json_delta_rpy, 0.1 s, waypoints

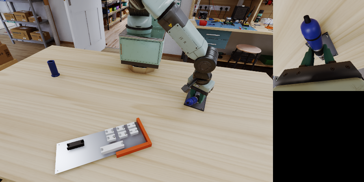R 326 332 815, -23 15 -96, -55 -83 1, 32. Camera 897 161 1247, -77 -16 -61, -23 97 3

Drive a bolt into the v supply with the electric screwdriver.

{"arm": {"position": {"x": -1.7, "y": 1.6, "z": -0.2}, "rotation": {"roll": -0.2, "pitch": -0.7, "yaw": -0.5}, "grip": 0.00}}
